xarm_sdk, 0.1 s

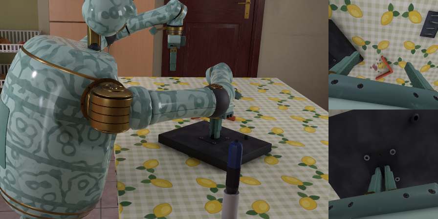R 593 55 53, 0 0 -100, 36 -93 0, 9. L 569 380 233, 0 0 -100, 40 92 0, 110. Base. Camera -173 -1228 617, 39 87 -31, 92 -39 4
right.set_servo_cartesian([593.4, 55.2, 53.3, 179.9, 0.0, 21.2])
right.set_gripper_position(70)
left.set_servo_cartesian([568.9, 379.8, 232.8, -180.0, 0.0, 156.3])
left.set_gripper_position(850)
base.move(0.0, 0.0, 0.0)

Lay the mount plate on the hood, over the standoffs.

right.set_servo_cartesian([593.9, 55.3, 51.8, 179.9, -0.1, 21.2])
right.set_gripper_position(202)
left.set_servo_cartesian([569.3, 379.7, 232.6, -180.0, 0.0, 156.3])
